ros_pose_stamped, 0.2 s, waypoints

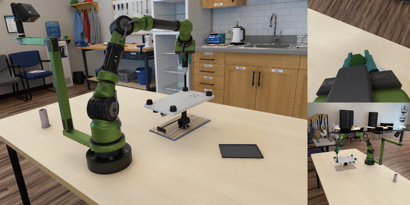R 568 28 1056, 51 35 -78, 58 -82 0, 36. Camera -481 -666 1258, 71 63 -32, 65 -76 -6
pose: {position: {x: 0.5679, y: 0.0284, z: 1.0556}, orientation: {x: -0.900, y: -0.286, z: -0.314, w: 0.097}}
gripper: {position: 0.0360}

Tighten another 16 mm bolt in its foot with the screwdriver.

pose: {position: {x: 0.5682, y: 0.0266, z: 1.0556}, orientation: {x: -0.918, y: -0.220, z: -0.320, w: 0.075}}
gripper: {position: 0.0260}
